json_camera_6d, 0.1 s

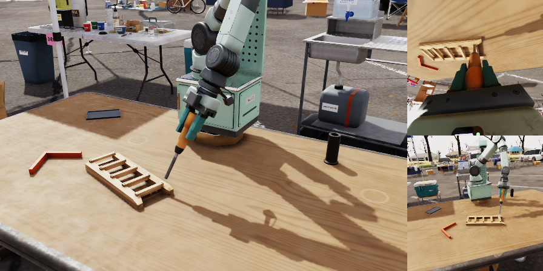R -50 -10 1098, -46 87 18, 65 46 -61, 34. Camera 616, 0 -92 -40
{"arm": {"position": [-0.050, -0.010, 1.098], "rotation": [0.610, 0.166, 0.775, 0.645, 0.463, -0.607], "gripper": 0.034}}

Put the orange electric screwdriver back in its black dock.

{"arm": {"position": [-0.022, -0.029, 1.099], "rotation": [0.614, 0.120, 0.780, 0.669, 0.445, -0.595], "gripper": 0.000}}
